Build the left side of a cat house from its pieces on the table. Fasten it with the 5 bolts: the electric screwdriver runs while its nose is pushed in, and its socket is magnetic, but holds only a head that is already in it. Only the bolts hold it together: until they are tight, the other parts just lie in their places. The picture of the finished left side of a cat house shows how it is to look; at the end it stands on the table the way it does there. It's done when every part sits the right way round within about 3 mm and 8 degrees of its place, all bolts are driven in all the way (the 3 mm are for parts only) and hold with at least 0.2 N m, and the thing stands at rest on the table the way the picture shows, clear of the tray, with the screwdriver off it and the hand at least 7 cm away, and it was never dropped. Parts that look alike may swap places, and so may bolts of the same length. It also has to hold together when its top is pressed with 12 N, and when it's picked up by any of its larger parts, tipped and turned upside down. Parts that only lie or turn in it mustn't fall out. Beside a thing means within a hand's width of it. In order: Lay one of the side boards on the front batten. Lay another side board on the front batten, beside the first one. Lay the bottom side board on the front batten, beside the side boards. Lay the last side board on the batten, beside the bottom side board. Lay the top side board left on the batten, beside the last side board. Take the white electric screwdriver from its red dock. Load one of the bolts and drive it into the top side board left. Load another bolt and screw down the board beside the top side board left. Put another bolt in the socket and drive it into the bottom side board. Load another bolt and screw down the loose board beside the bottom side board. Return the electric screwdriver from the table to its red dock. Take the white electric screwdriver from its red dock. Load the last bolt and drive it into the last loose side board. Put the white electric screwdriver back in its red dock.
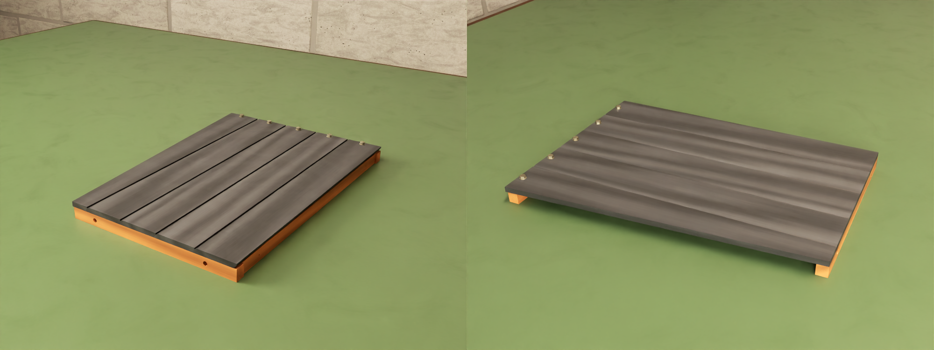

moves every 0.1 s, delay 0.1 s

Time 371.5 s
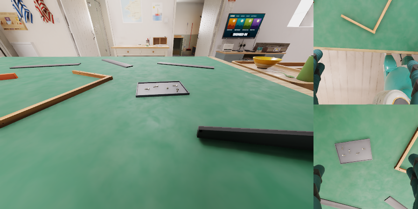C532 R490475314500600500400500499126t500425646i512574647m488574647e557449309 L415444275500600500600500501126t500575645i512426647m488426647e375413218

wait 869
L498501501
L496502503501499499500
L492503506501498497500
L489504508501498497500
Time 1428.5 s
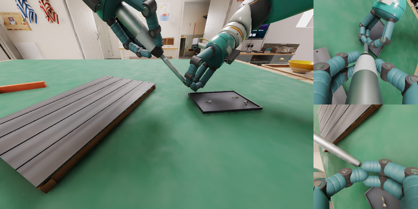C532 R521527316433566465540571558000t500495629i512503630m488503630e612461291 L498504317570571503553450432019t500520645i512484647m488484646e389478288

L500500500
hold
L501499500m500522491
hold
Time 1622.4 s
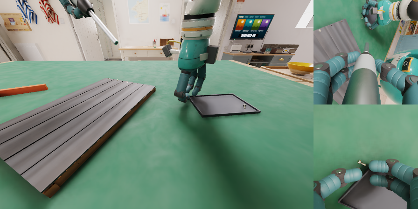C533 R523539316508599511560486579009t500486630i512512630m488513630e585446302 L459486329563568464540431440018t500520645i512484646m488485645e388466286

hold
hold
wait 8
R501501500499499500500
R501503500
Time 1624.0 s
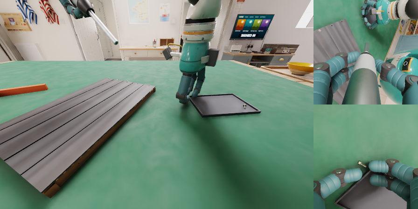C533 R524540316507599510559488580009t500486630i512512630m488513630e585448302 L459486329563568464540431440018t500520645i512484646m488485645e388465286

R500500500i500501501
hold
hold
R501500500i500501501
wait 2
Ri500501501
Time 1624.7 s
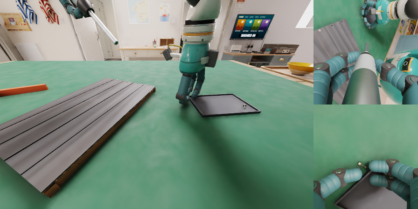C533 R524540316507599510559488580010t500486630i512513630m488513630e586448302 L459486329563568464540431440018t500520645i512484646m488485645e388466286

hold
Ri500502502
hold
Rt500505500i500496501m500495500
R501503500i500495500
R500504500t500505500i500495500m500495500
R500504499t500504500i500495500m500495500
Rt500504500i500496500m500498500
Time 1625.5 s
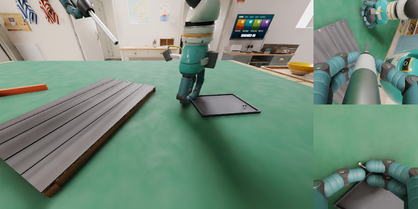C533 R524541316507599510559488580000t500492630i512507630m488508630e585448302 L459486329563568464540431440018t500520645i512484646m488485645e388465286

R500502499t500499499i500501500m500499500
Rt500500498i500500499m500498499
Rt500502497i500499499m500497498
Ri500498499
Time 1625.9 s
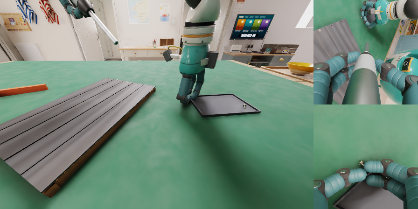C533 R524541316507599510559488580000t500493628i512506629m488508630e585448302 L459486329563568464540431440018t500520645i512484646m488485645e388466286

R500499499t500503498m500496498
hold
R500499499t500503499i500499500
hold
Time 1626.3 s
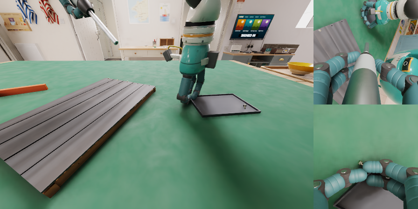C533 R524541316507599510559488580000t500493628i512504629m488508630e586448302 L459486329563568464540431440018t500520645i512484646m488485645e388465286

Rm500495498
Ri500498500
Rt500503498
Ri500498499m500494497
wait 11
R500498499
R500494499
R500491500
R499490500t500504498
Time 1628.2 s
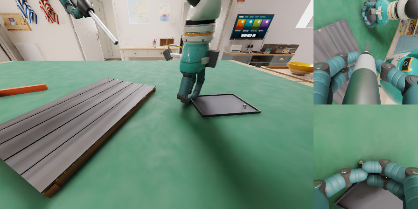C533 R524540316507599510559488580000t500494628i512503629m488506630e586447301 L459486329563568464540431440018t500520645i512484646m488485645e388465286

R499496500m500498499
hold
Rm500498500
hold
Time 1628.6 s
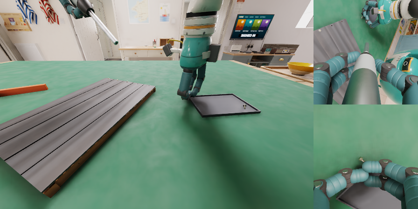C533 R524538316507599510559488580000t500495628i512504629m488504630e586447301 L459486329563568464540431440018t500520645i512484646m488485645e388466286

Ri500498499
Rt500503499
Rm500498499
hold
Rt500503498i500497499
Rm500497498
hold
hold
Rm500497499
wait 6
Rt500501499i500500499m500500499
Rt500495501i500505501m500505500
Rt500491501i500509501m500509500
Rm500508501
Ri500506501
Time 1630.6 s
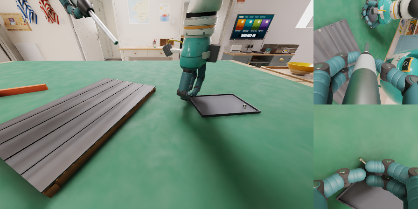C533 R524538316507599510559488580005t500488629i512510630m488510630e586447301 L459486329563568464540431440018t500520645i512484646m488485645e388465286

hold
hold
Rm500501500
hold
hold
hold
hold
hold
hold
hold
hold
hold
hold
hold
hold
hold
hold
hold
hold
hold
hold
hold
hold
hold
hold
hold
hold
Li500523489
hold
hold
hold
hold
hold
hold
hold
hold
hold
hold
hold
hold
hold
Lm500523488
hold
hold
hold
hold
hold
hold
hold
hold
hold
hold
hold
hold
hold
hold
Lm500523489
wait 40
R500499500500499500500
R500497500499495500500
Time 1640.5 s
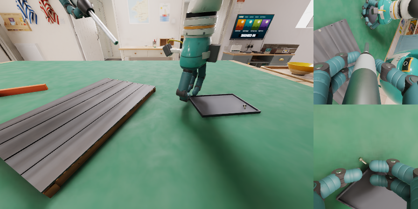C533 R524538316507599510559488580010t500486629i512513631m488513631e586447301 L459486329563568464540431440018t500520645i512484646m488485645e388466286

R499497500499490500500
R498498501498484500500
R498500500497478500500
R498500500496474500500e501499499
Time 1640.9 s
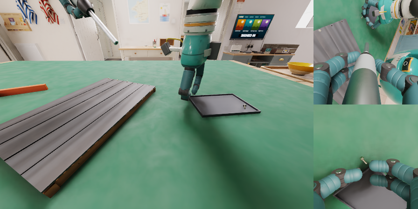C533 R523537316505599509542490590010t500486629i512513631m488513631e587447301 L459486329563568464540431440018t500520645i512484646m488485645e388465286

R498500500496471500500 Le500500500
R497501501495469501500e500501500
R498504500495469500500
R496496503497470501500
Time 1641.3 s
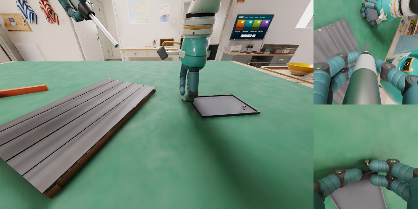C533 R522538316502600504500496600010t500486629i512513631m488513631e587447301 L459486329563568464540431440018t500520645i512484646m488485645e388465286

R497503499495471500500
R497500501496475500500
R498500500497480500500
R499500500498485500500
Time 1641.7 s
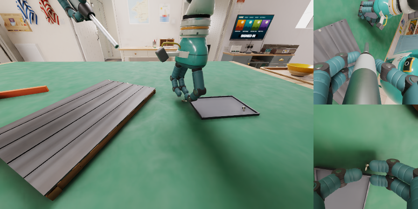C533 R521539316502600499461502592010t500486629i512513631m488513631e586450301 L459487329563568464540431440018t500520645i512484646m488485645e388466286

R499500500499490500500
hold
R500500500
hold
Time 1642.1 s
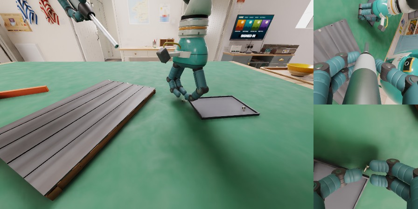C533 R520539316502600498450503587010t500486629i512513631m488513631e586451302 L459487329563568464540431440018t500520645i512484646m488485645e388466286

hold
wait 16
R500502500
R500505499500499500500
R500506499
